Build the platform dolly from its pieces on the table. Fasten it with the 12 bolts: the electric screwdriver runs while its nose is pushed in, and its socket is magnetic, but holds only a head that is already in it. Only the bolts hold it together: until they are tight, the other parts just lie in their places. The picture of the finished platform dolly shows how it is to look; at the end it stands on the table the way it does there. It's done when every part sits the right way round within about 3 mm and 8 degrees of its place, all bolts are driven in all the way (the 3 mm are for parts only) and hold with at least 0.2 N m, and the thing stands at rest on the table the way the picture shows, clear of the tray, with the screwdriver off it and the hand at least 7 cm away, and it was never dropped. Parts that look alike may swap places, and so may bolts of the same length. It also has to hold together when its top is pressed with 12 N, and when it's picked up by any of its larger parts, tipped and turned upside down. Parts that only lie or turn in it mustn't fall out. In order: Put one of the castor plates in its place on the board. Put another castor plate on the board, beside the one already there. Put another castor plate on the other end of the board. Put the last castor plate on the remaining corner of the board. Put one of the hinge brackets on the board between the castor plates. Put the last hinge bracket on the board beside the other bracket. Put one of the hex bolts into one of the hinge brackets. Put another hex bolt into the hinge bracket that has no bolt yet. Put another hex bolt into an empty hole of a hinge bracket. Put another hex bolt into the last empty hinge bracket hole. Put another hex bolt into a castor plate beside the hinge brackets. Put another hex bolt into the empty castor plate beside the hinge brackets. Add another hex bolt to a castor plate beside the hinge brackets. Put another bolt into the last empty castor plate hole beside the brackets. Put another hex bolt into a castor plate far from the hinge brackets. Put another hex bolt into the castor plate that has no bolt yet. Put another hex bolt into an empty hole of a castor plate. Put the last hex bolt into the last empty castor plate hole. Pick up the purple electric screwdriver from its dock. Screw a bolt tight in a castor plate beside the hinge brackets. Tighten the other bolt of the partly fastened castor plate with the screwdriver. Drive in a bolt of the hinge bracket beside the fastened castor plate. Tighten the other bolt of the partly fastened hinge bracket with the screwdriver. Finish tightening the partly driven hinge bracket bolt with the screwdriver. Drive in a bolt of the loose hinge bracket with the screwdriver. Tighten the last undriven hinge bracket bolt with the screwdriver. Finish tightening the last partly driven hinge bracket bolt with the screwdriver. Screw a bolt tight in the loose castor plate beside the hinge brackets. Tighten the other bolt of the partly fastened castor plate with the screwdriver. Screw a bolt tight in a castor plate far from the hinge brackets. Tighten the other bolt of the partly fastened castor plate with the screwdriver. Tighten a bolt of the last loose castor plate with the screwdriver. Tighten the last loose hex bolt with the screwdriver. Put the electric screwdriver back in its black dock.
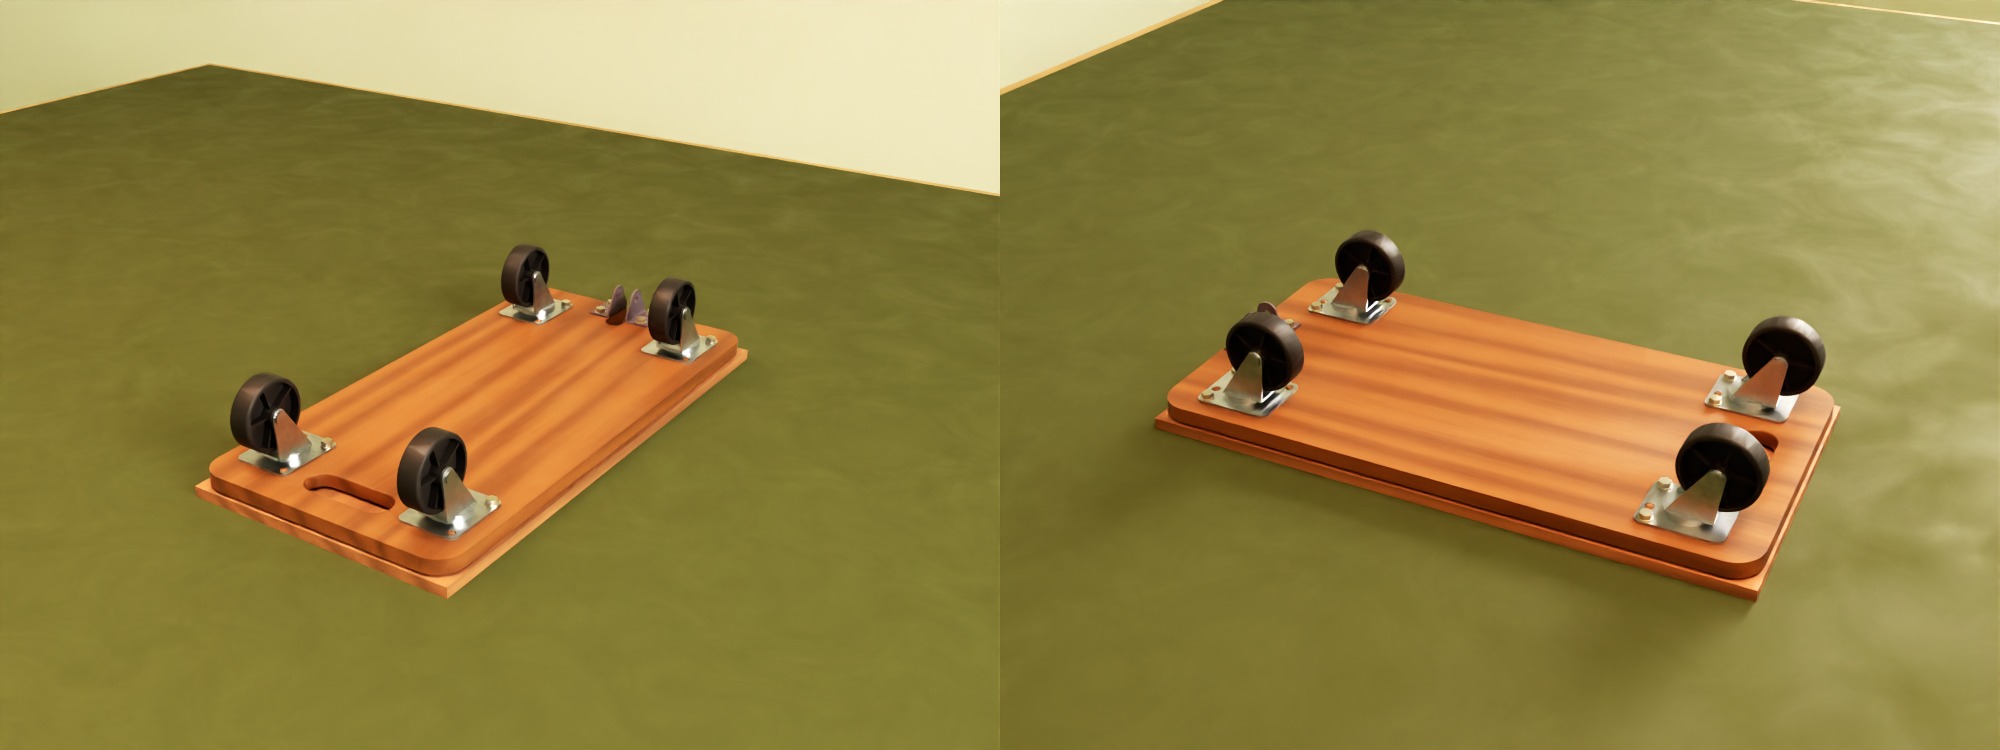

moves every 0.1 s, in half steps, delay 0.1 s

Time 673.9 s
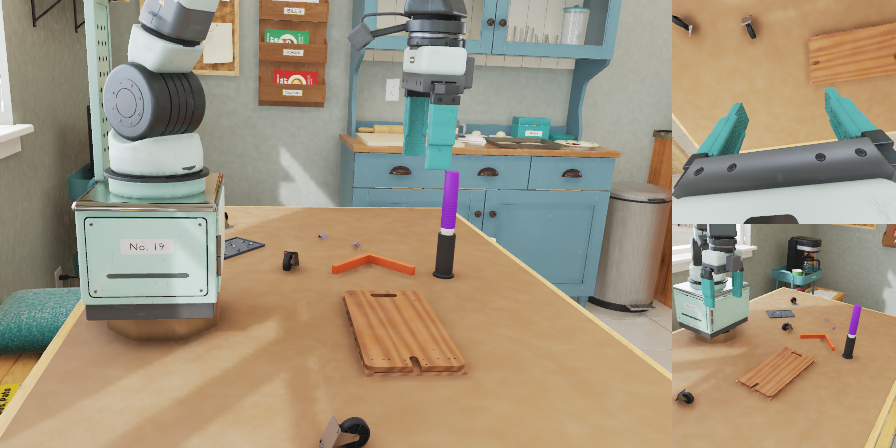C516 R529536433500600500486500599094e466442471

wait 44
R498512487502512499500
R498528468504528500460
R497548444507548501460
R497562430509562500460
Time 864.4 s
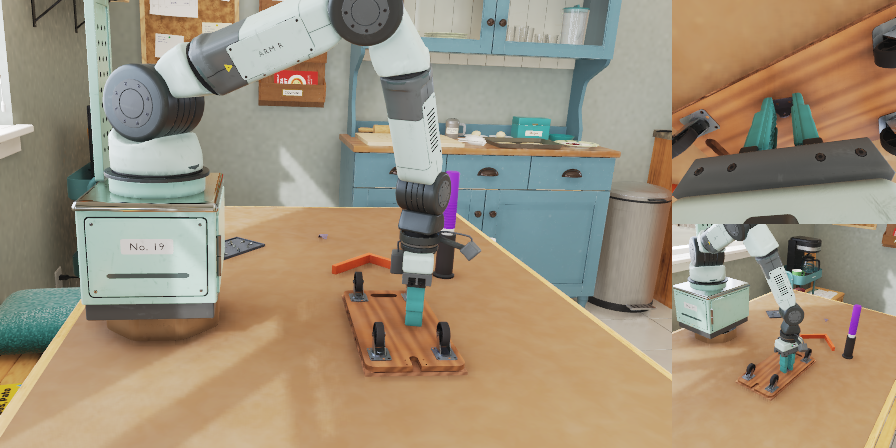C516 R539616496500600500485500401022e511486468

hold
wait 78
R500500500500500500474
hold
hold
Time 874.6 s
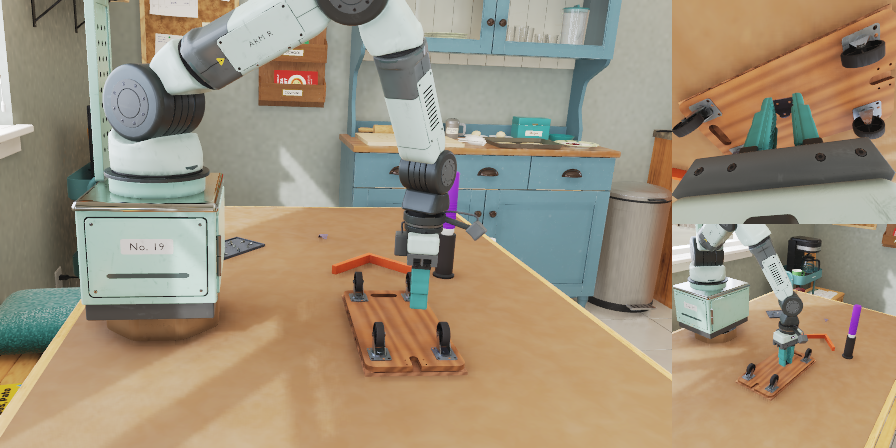C516 R540604489501600500491500400022e503478460

R501476406501482502500
R496498404500482500500
R492518406500482500500
R491532411500484500500
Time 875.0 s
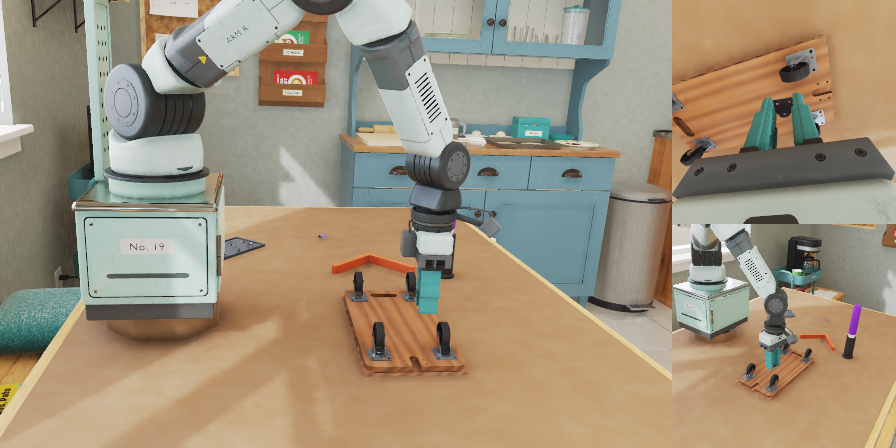C516 R540603466500600500506500400022e495479445

R489540436500488500500
R490540460499492498500
R492526479
hold
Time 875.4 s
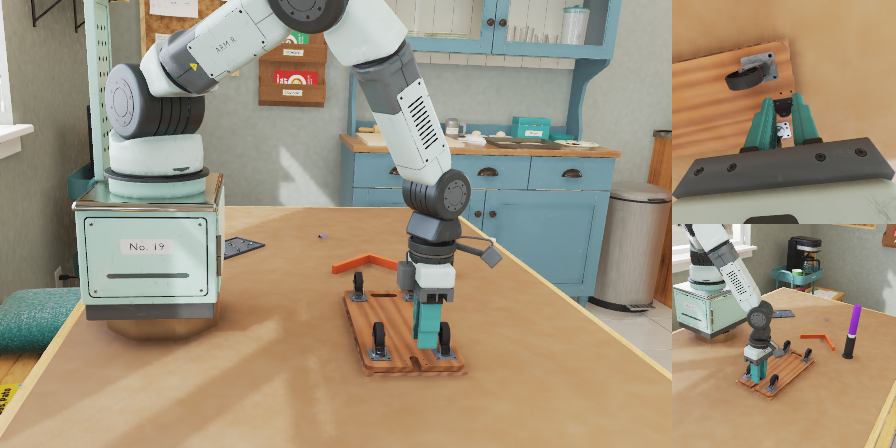C516 R538610459501600500510500401022e494484439

hold
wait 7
R500502500
hold
hold
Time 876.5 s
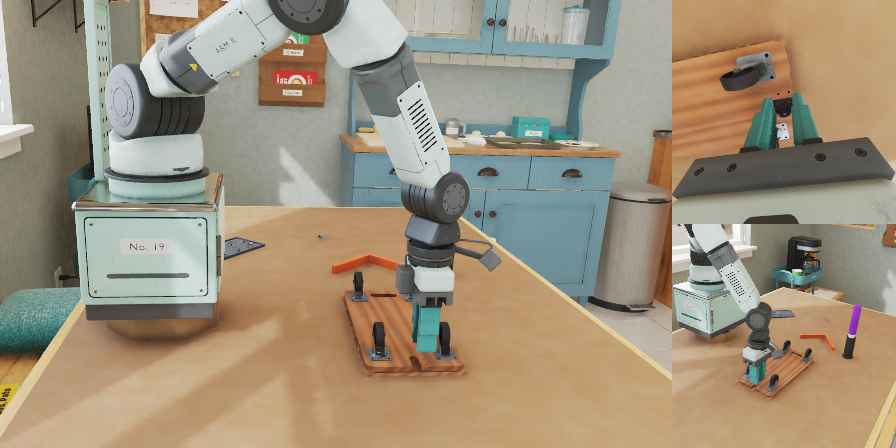C516 R538610459501600500510500401022e494484439

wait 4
R500506500
R500514500
R500520500
R500522500
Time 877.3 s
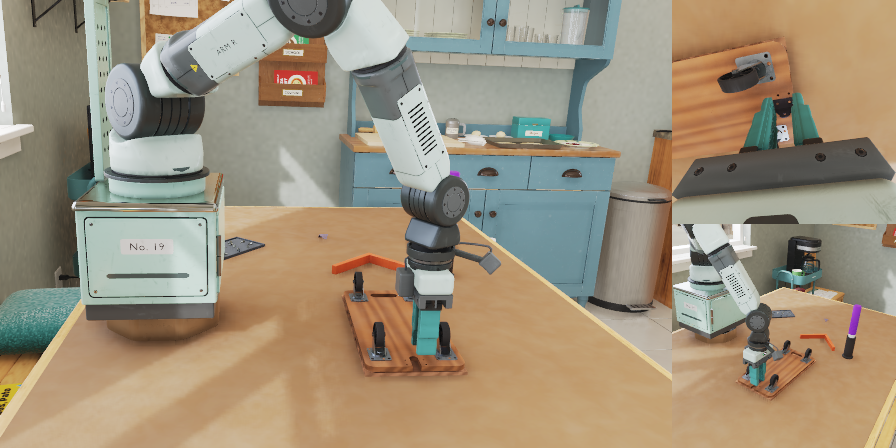C516 R538612459501600500510500401022e496486439

R500520500
R502514499
R502508499
R500504500
